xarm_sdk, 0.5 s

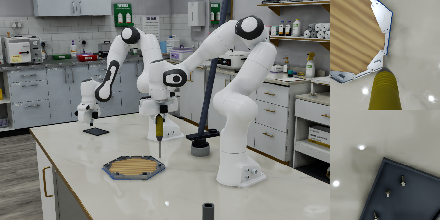R 382 -686 52, -1 2 -100, -77 -64 -1, 9. L 260 46 227, 0 1 -100, -99 -13 0, 34. Camera 1062 1658 707, -45 -86 -23, -89 46 -2
right.set_servo_cartesian([382.4, -685.9, 51.8, -179.6, 1.2, -50.2])
right.set_gripper_position(99)
left.set_servo_cartesian([260.5, 45.7, 227.1, -179.8, 0.4, -82.6])
left.set_gripper_position(360)

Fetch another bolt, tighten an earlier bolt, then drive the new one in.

right.set_servo_cartesian([382.0, -690.8, 44.8, -179.9, 0.1, -48.2])
right.set_gripper_position(102)
left.set_servo_cartesian([260.4, 45.7, 228.0, -179.7, 0.4, -82.6])
left.set_gripper_position(288)
